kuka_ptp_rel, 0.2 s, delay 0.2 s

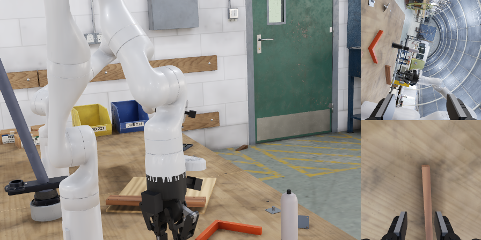R joints -82 18 -18 123 8 41 89, 190 -627 142, 1 0 -100, 51 -86 0, 34. L joints -38 66 -49 114 -63 52 50, 461 67 241, 0 -100 -1, 25 -1 97, 62. Camera -75 -1509 584, 31 93 -21, 94 -33 -5

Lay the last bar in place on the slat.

R: PTP_REL {A1 0.40, A2 2.34, A3 1.02, A4 0.73, A5 1.26, A6 -3.03, A7 -0.41}
